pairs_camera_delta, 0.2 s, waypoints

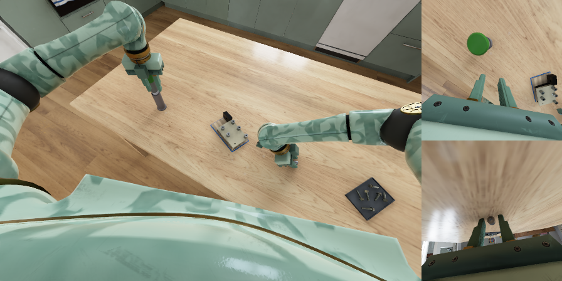R 339 85 616, 68 49 54, 26 -86 44, 29. L -210 -197 563, 0 45 89, 100 0 0, 29. Base. Camera 602, 0 -46 -89

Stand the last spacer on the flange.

R: position x=+0 y=+1 z=+0 rotation rx=+0.1 ry=+0.0 rz=+0.0 grip=-29 | L: position x=+0 y=+0 z=+0 | base forward=+0 left=+0 turn_left=+0.0
